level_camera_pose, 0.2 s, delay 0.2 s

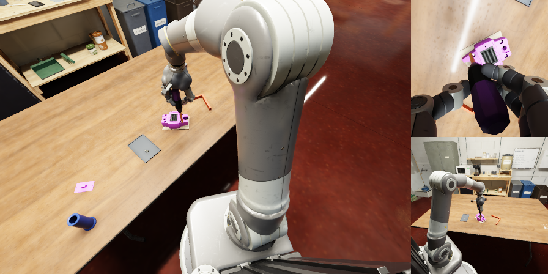R -120 527 570, -10 99 14, -89 -15 43, 22, tips 0 -22 172, 30 11 175, 0 23 179, -30 99 175. Base. Camera 723, 0 82 57, 100 0 0
R470632392490599514411485543022t500500500i500500500m500500500r500500500 B500500500

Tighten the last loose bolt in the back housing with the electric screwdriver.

R470634392490599514411485543007t500521491i500488494m500476491
